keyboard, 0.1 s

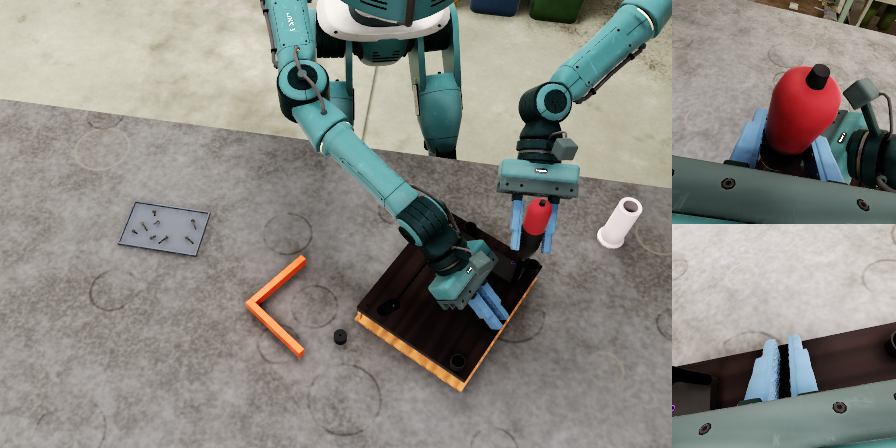R 263 1005 467, 61 63 -48, -60 -1 -80, 11. L 294 869 524, -11 52 -85, -99 4 15, 34. Base. Camera 1830, 0 84 54, 100 0 0

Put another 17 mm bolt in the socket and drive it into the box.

L> x24
